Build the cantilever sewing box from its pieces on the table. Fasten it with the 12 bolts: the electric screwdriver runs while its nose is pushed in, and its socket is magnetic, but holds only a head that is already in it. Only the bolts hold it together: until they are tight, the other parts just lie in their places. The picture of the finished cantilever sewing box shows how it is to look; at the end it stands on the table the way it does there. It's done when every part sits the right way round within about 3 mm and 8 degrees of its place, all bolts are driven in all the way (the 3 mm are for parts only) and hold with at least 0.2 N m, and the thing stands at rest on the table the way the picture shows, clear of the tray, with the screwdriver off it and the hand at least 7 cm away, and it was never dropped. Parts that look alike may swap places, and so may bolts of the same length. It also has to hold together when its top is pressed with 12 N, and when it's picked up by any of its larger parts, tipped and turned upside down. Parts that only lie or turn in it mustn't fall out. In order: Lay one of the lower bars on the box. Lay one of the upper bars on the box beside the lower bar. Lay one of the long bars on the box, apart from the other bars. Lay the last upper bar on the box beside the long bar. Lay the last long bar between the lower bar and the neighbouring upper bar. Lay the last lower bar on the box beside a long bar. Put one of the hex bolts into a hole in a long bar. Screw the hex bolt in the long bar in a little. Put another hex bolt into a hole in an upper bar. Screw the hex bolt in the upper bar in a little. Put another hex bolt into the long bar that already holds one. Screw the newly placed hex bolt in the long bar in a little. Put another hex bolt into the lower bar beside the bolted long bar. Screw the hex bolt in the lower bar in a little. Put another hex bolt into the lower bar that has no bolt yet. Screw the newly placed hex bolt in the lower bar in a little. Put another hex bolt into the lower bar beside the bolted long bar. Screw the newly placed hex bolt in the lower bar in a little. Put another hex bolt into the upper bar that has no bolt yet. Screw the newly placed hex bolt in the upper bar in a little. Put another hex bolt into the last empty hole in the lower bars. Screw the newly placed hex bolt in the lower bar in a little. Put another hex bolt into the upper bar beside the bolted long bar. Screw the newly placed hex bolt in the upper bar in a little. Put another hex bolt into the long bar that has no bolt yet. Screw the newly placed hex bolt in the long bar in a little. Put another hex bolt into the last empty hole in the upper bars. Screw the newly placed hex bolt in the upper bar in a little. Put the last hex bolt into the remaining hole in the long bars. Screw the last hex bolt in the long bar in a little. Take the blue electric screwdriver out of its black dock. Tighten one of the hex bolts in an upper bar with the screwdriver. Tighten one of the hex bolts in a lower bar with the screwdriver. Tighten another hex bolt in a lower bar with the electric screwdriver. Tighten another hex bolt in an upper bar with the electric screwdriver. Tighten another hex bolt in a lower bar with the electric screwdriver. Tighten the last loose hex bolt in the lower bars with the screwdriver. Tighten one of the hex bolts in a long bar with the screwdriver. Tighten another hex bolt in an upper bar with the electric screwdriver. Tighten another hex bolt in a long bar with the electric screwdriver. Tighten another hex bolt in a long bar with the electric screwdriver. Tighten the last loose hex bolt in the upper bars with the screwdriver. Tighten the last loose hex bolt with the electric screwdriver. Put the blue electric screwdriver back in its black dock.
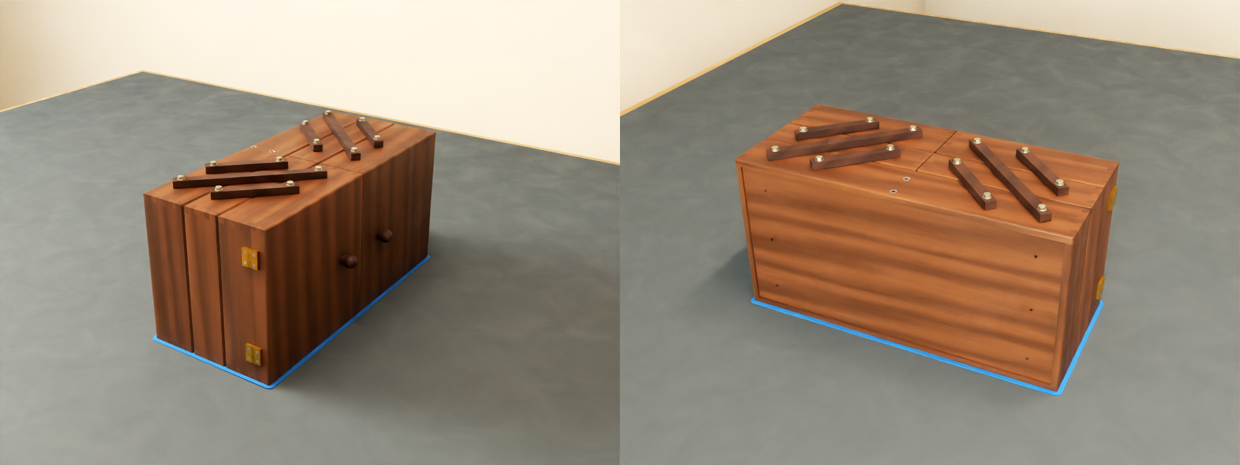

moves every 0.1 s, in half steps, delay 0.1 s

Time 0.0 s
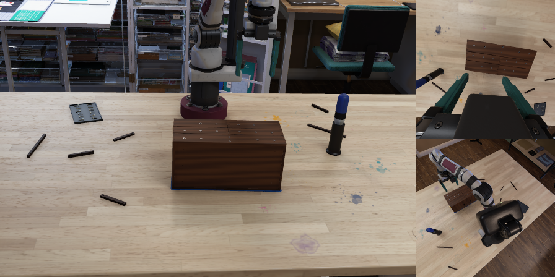C529 R537625570500600500400500491080

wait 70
R495502496500502500494
R486508491500504500500
R470518483500508500493
R450528474499514502500
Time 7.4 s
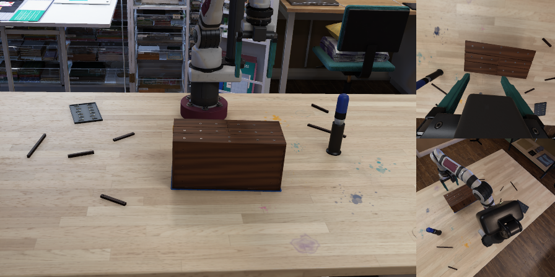C529 R534627568500600500400500494069

R432538465499520502494
R417544464501524503500
R407548464501526503495
R399550468499528502500
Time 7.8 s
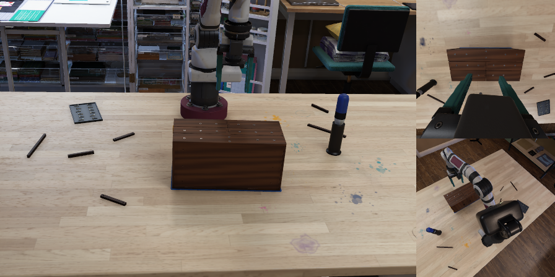C529 R517636561499600501401499511058

R397550474499528502494
R397550478499526502500
R398548483499526502494
R398548489499526502500
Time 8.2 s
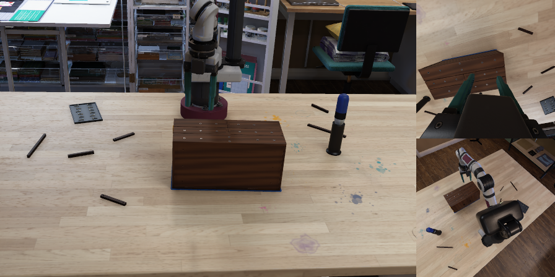C529 R498645556499600501404499527046

R398550495499528502495
R397550503499528502500
R397548510499526504495
R397546514499526504500
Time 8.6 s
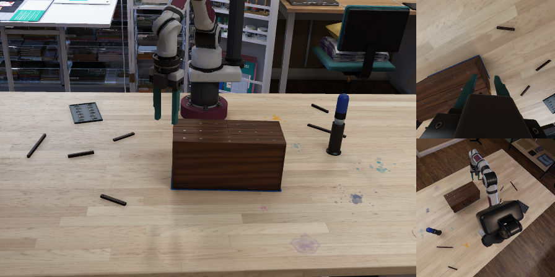C529 R474657556499600501412499548036

R399548521499528502500
R399550526499528502500
R402552531499526502500
R404550536499526502500
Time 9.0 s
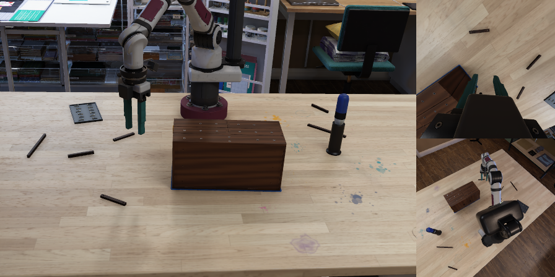C529 R455666560500600501422499562036

R406548543499528502503
R409548546499528502500
R412546551499528502500
R412546556499528502495
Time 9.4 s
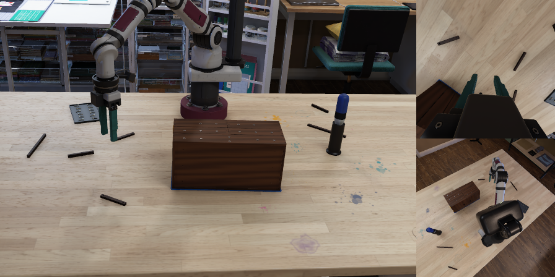C529 R434678570500600501438500578039

R414546563499526502500
R421544565499526502500
R434544559501524503500
R450542550501518503500
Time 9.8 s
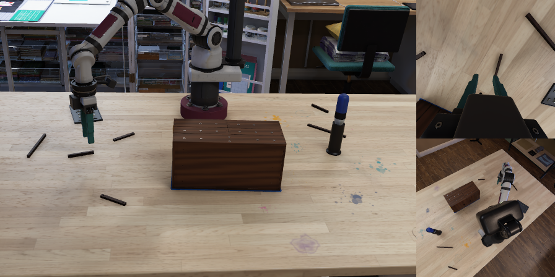C529 R419686582500600500452500588034

R467534533499512502500
R483522517
R493512508
R499506504502502501500
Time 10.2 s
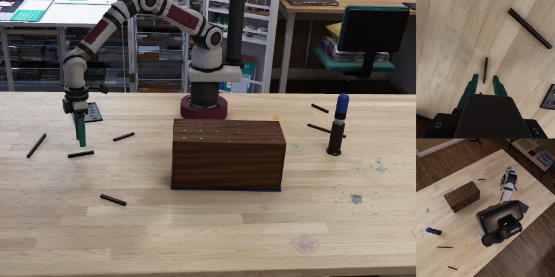C529 R413693588500600500458500591034

hold
hold
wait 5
R500500500500500500496
R497506501
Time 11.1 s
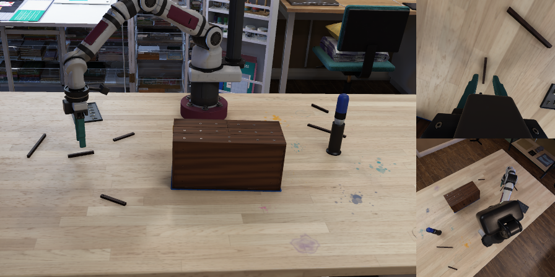C529 R413693588500600501459499591034

R496516501
R493528502500502500506
R492536504499504502500
R494532504
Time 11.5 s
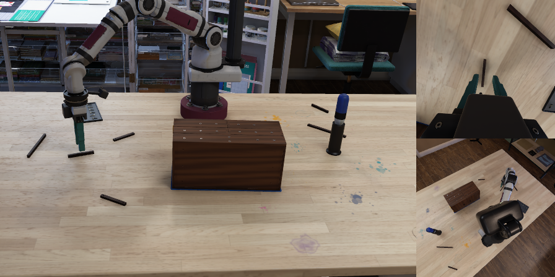C529 R412699589500600501460499592030

R496522505
R497510508
R497502509
R493498513
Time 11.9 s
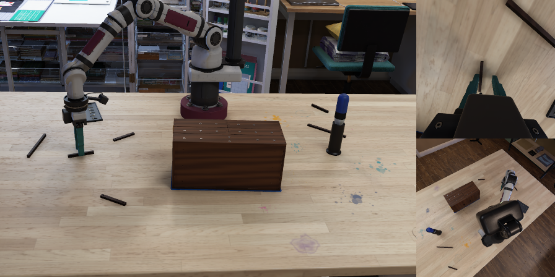C529 R411701590499600500461499592030

R492498516
R494496517
R494494517
R494494511
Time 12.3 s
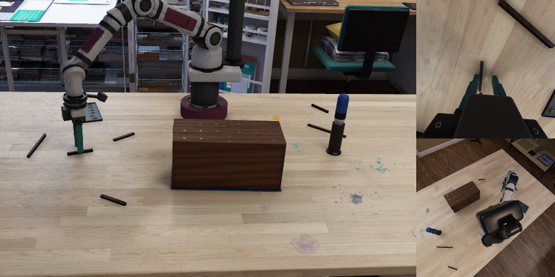C529 R409701594499600500460499592030

R499496504
R503496492
R509494482
R509496480
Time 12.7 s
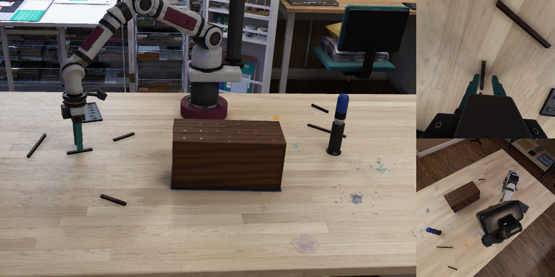C529 R410699592499600500461499592030

R507498486
R503498492
hold
R501500498
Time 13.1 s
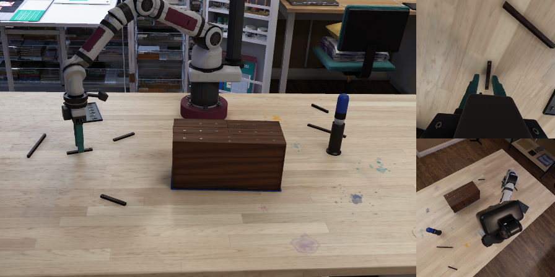C529 R411699590499600501461499592030

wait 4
R500500500500500500492
R499502502
R498506506
R495510507
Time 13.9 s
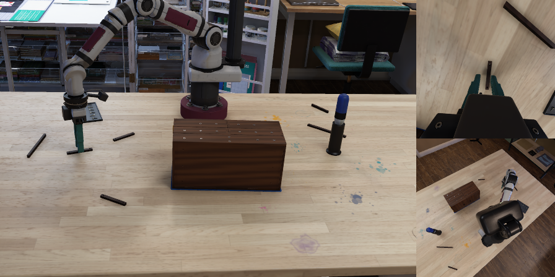C529 R411699590499600500461499592022

R495514507
R499514504
R499512502
hold
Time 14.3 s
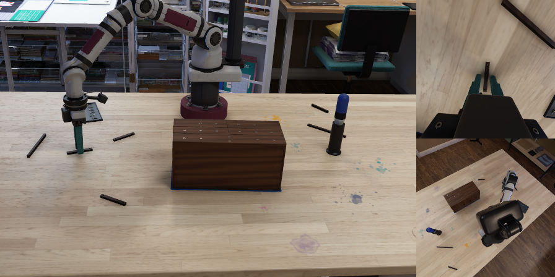C529 R410702591499600500461499592022

hold
R500500500500500500478
hold
hold
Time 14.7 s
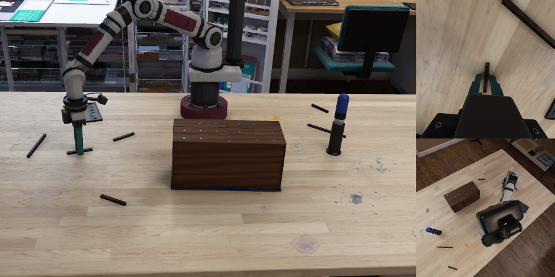C529 R410703592499600500461499592017

hold
hold
hold
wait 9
R500496500
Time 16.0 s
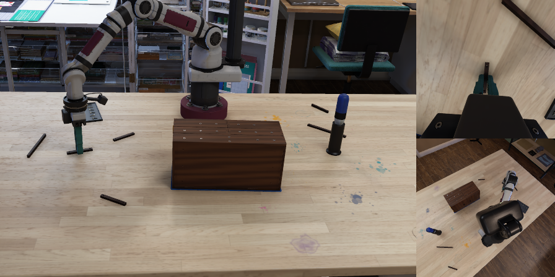C529 R410703592499600500461499592008

R503488499
R509474493
R519460483501498498500
R532446471501494498500
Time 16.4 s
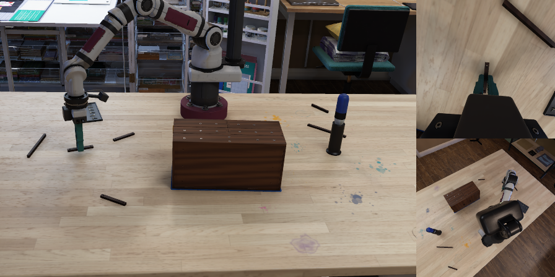C529 R412697590499600500460499592008

R546436461500492500500
R558430457500490500500
R567428454501490498500
R574430454501490498500
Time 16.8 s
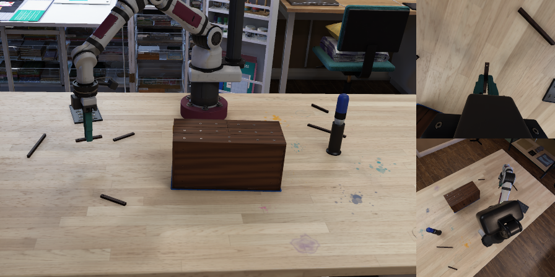C529 R424683581498600500454499589008

R580434454499488497500
R588440457499488497500
R593444459501488496500
R596448464501488496500
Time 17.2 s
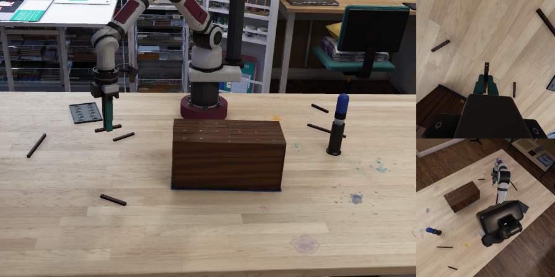C529 R439671573498600500448499585008

R597454471501488498500
R602460475499488497500
R607464479499486497500
R610470484501486498500
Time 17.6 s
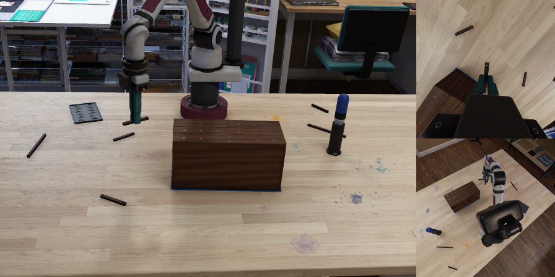C529 R460661567499600500440499580008

R610476488501486498500
R611484499501486496500
R607494509501486496500
R591506513501488498500
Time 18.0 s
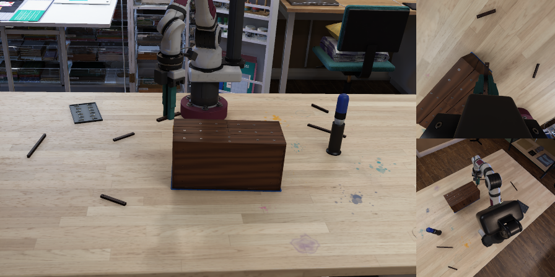C529 R486657566499600500431499573008

R571514515499490497500
R547516512
R523514506501496498500
R508510503
